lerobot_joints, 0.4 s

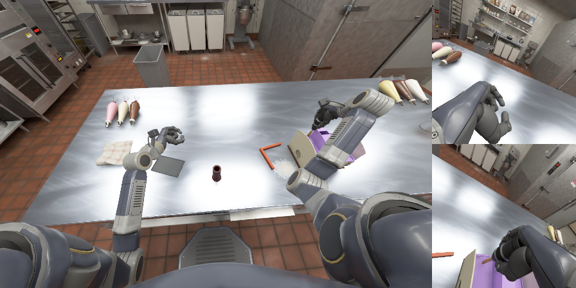R joints 31 45 11 83 6 -90 -20, 533 -503 209, 5 -1 -100, 94 -34 5, 27, tips 16 27 124, 23 69 125, 6 69 124, -10 43 56, -22 41 51. L joints 65 10 -66 104 35 -46 44, 543 112 167, 36 -79 -49, -91 -42 0, 4, tips 17 -33 107, 18 -60 108, 6 -43 74, -10 -41 66, -22 -39 59. Torso joints 583. Base. Camera 106 -6 675, 59 -4 -80, -7 -100 0
{"right_j1.pos": 31.4, "right_j2.pos": 44.9, "right_j3.pos": 11.4, "right_j4.pos": 82.5, "right_j5.pos": 6.2, "right_j6.pos": -89.6, "right_j7.pos": -20.2, "right_grip.pos": 28, "right_thumb_x.pos": 15.7, "right_thumb_y.pos": 27.1, "right_thumb_z.pos": 123.7, "right_index_x.pos": 23.4, "right_index_y.pos": 69.0, "right_index_z.pos": 125.0, "right_middle_x.pos": 6.1, "right_middle_y.pos": 68.7, "right_middle_z.pos": 123.7, "right_ring_x.pos": -10.0, "right_ring_y.pos": 42.9, "right_ring_z.pos": 55.9, "right_little_x.pos": -21.7, "right_little_y.pos": 41.5, "right_little_z.pos": 51.1, "left_j1.pos": 64.7, "left_j2.pos": 9.5, "left_j3.pos": -65.9, "left_j4.pos": 104.3, "left_j5.pos": 35.4, "left_j6.pos": -45.9, "left_j7.pos": 43.6, "left_grip.pos": 4, "left_thumb_x.pos": 17.1, "left_thumb_y.pos": -33.4, "left_thumb_z.pos": 106.6, "left_index_x.pos": 18.3, "left_index_y.pos": -60.4, "left_index_z.pos": 107.8, "left_middle_x.pos": 5.8, "left_middle_y.pos": -43.5, "left_middle_z.pos": 73.9, "left_ring_x.pos": -10.1, "left_ring_y.pos": -40.5, "left_ring_z.pos": 66.0, "left_little_x.pos": -21.6, "left_little_y.pos": -39.1, "left_little_z.pos": 59.4, "t1.pos": 583.0, "forward.pos": 0.0, "left.pos": 0.0, "turn_left.pos": 0.0}

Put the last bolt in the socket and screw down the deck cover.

{"right_j1.pos": 31.3, "right_j2.pos": 44.1, "right_j3.pos": 11.5, "right_j4.pos": 84.0, "right_j5.pos": 6.3, "right_j6.pos": -90.4, "right_j7.pos": -20.2, "right_grip.pos": 12, "right_thumb_x.pos": 18.5, "right_thumb_y.pos": 56.1, "right_thumb_z.pos": 112.6, "right_index_x.pos": 21.4, "right_index_y.pos": 55.0, "right_index_z.pos": 121.1, "right_middle_x.pos": 5.6, "right_middle_y.pos": 54.3, "right_middle_z.pos": 118.0, "right_ring_x.pos": -10.1, "right_ring_y.pos": 42.8, "right_ring_z.pos": 55.7, "right_little_x.pos": -21.0, "right_little_y.pos": 40.7, "right_little_z.pos": 51.8, "left_j1.pos": 64.9, "left_j2.pos": 9.3, "left_j3.pos": -65.9, "left_j4.pos": 104.4, "left_j5.pos": 35.5, "left_j6.pos": -46.0, "left_j7.pos": 43.4, "left_grip.pos": 3, "left_thumb_x.pos": 17.1, "left_thumb_y.pos": -33.4, "left_thumb_z.pos": 106.6, "left_index_x.pos": 18.1, "left_index_y.pos": -60.5, "left_index_z.pos": 107.8, "left_middle_x.pos": 5.7, "left_middle_y.pos": -43.6, "left_middle_z.pos": 74.2, "left_ring_x.pos": -10.2, "left_ring_y.pos": -40.3, "left_ring_z.pos": 65.3, "left_little_x.pos": -21.5, "left_little_y.pos": -39.3, "left_little_z.pos": 59.1, "t1.pos": 583.0, "forward.pos": 0.0, "left.pos": -0.2, "turn_left.pos": 0.0}
